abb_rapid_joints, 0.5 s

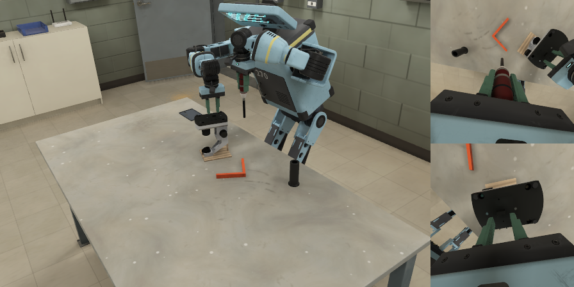R joints 114 3 -84 81 89 -96 5, 488 52 229, 1 0 -100, 96 -29 1, 34. L joints 137 49 -86 106 -69 106 -119, 445 242 387, -1 0 -100, 0 -100 0, 31. Torso joints 428. Base. Camera 1371 1522 983, -45 -75 -48, -84 54 -6
T_ROB_R: MoveAbsJ [114.5,3.1,-84.1,80.8,88.6,-95.9,4.5], vmax, fine, tool0;
T_ROB_R: g_MoveTo 33.8;
T_ROB_L: MoveAbsJ [137.3,48.6,-85.6,105.8,-68.6,106.5,-119.0], vmax, fine, tool0;
T_ROB_L: g_MoveTo 31.2;
Set_torso [428.2];
Set_base [0.0,0.0,0.0];

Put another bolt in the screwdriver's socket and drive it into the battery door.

T_ROB_R: MoveAbsJ [113.3,22.0,-82.0,101.9,90.3,-97.5,-12.4], vmax, fine, tool0;
T_ROB_R: g_MoveTo 11.0;
T_ROB_L: MoveAbsJ [137.6,30.9,-86.6,97.9,-67.3,102.1,-109.9], vmax, fine, tool0;
T_ROB_L: g_MoveTo 21.2;
Set_torso [429.3];
Set_base [0.0,-0.2,0.0];
